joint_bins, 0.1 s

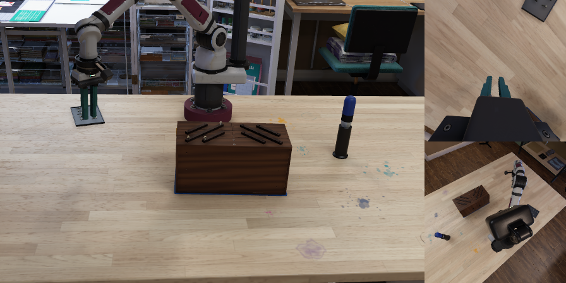R joints 48 40 79 -24 72 77, 304 -368 153, -5 -6 -100, -61 79 -2, 14. Camera 1669 -161 808, -87 9 -48, 8 100 4

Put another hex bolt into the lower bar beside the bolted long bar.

138 130 130 129 125 105 33
